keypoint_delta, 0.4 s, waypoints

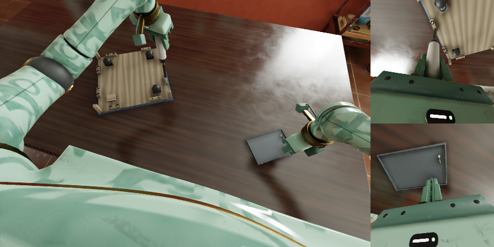R 349 530 162, 0 100 1, 93 0 36, 3. L -83 380 492, 14 95 28, -89 0 45, 30. Base. Camera 1321, 0 90 44, 100 0 0

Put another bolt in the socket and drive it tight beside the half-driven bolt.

R500500500496500499504500502 L500500502527499486474499512
